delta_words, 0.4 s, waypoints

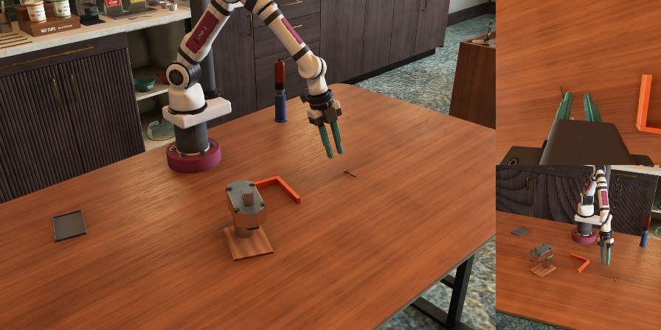R 204 635 1192, 25 96 -9, -91 21 -36, 20. Camera 737, -3 49 87, 100 5 0

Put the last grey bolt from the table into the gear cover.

R right 39 down 34 away 43 tipnear 7 ccw 19 tipleft 8
